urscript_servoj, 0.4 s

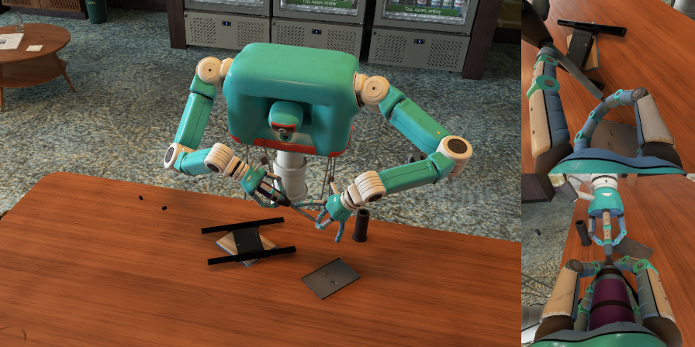R joints 40 16 -30 106 71 -70 108, 417 58 182, 2 88 -48, 67 -37 -65, 23, tips 0 -16 122, 18 0 122, 0 20 122, -18 0 122. L joints 48 64 -52 111 -78 57 -134, 419 173 112, 0 -64 -77, -100 -1 1, 0, tips 0 5 111, 84 0 117, 0 -6 111, -84 0 117. Torso joints 407. Base. Camera 1628 324 1156, -78 -21 -58, -27 96 1
servoj([0.7026, 0.2746, -0.5284, 1.8440, 1.2443, -1.2231, 1.8914]) # right
rq_move(209) # right
set_thumb([0.000, -0.016, 0.122]) # right
set_index([0.018, 0.000, 0.122]) # right
set_middle([0.000, 0.020, 0.122]) # right
set_ring([-0.018, 0.000, 0.122]) # right
servoj([0.8451, 1.1181, -0.9161, 1.9419, -1.3700, 1.0021, -2.3443]) # left
rq_move(255) # left
set_thumb([0.000, 0.005, 0.111]) # left
set_index([0.084, 0.000, 0.117]) # left
set_middle([0.000, -0.006, 0.111]) # left
set_ring([-0.084, 0.000, 0.117]) # left
set_torso([0.407])
set_base([0.000, 0.000, 0.0000])

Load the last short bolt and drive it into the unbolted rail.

servoj([0.7028, 0.2706, -0.5335, 1.8420, 1.2386, -1.2204, 1.8928]) # right
rq_move(240) # right
set_thumb([0.000, 0.005, 0.108]) # right
set_index([-0.019, 0.008, 0.090]) # right
set_middle([-0.001, -0.020, 0.089]) # right
set_ring([0.019, 0.008, 0.092]) # right
set_thumb([0.000, 0.002, 0.109]) # left
set_index([0.085, 0.000, 0.116]) # left
set_middle([0.000, -0.002, 0.108]) # left
set_base([0.000, 0.000, 0.0003])
